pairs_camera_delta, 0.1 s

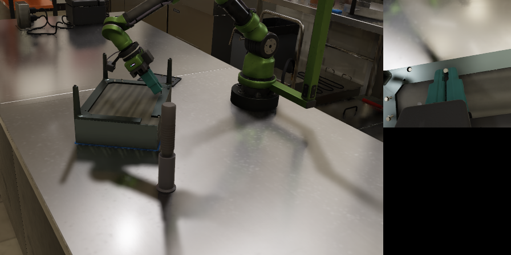R -107 -121 1352, 56 76 33, -8 44 -89, 6. Camera 604, 5 -89 -44

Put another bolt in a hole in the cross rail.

position x=+0 y=+2 z=+1 rotation rx=+0.0 ry=+0.0 rz=+0.0 grip=-6
